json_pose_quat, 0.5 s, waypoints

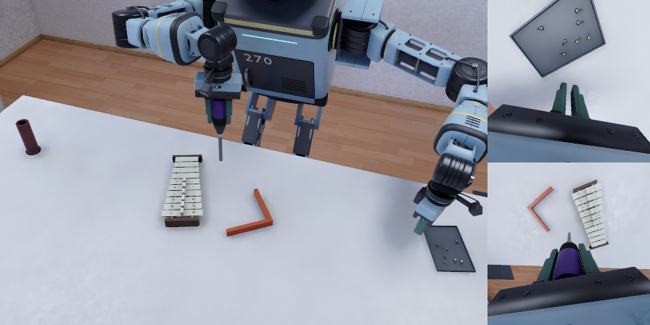R 493 -34 268, 5 0 -100, 26 -96 1, 38. L 499 522 57, -2 -8 -100, 91 -41 1, 10. Base. Camera 1372 341 965, -70 -25 -67, -33 94 0
{"right": {"position": [0.493, -0.034, 0.268], "rotation": [0.001, 0.991, 0.132, 0.023], "gripper": 0.038}, "left": {"position": [0.499, 0.522, 0.057], "rotation": [0.029, 0.838, 0.543, -0.032], "gripper": 0.010}, "base": [0.000, 0.000, 0.000]}

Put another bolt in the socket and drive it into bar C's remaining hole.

{"right": {"position": [0.493, -0.034, 0.270], "gripper": 0.001}, "left": {"position": [0.502, 0.591, 0.037], "rotation": [0.003, 0.919, 0.395, -0.002]}}
